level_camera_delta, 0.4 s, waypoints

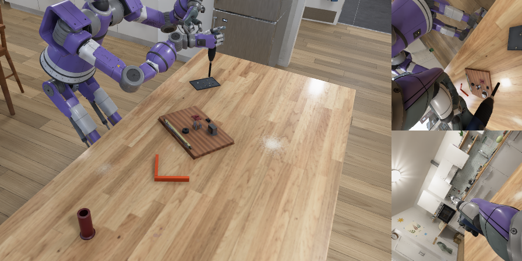R 167 610 1534, 70 -8 71, 71 -3 -70, 0, tips 66 95 80, 22 46 83, 5 43 80, -11 40 78. L 55 637 1541, 49 37 -79, 82 -51 27, 0, tips 18 -39 106, 19 -51 108, 7 -45 62, -10 -43 56. Base. Camera 1717, 5 62 79, 100 -8 0

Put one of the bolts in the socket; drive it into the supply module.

R499499500499500500500t499501500i500501496m500501495r500500496 L499528501491496505500t500496499i501505497m500500500r500500500 B500500500
